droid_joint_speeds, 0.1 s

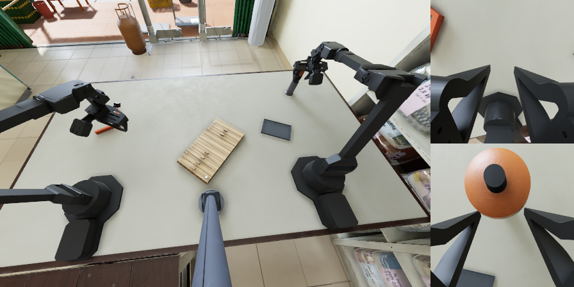R joints -7 19 85 0 57 1, 568 -531 127, 32 -4 -95, -14 -99 0, 62. L joints 28 -14 120 0 74 -1, 302 342 149, 1 0 -100, -48 -88 -1, 34. Head -6 60. Camera -94 -7 652, 50 -5 -87, -10 -100 0

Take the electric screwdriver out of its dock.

[0.00, 0.24, -0.36, 0.00, 0.13, 0.00, 0.07, 0.00, 0.00, 0.00, 0.00, 0.00, 0.00, 0.49, 0.00, 0.00]
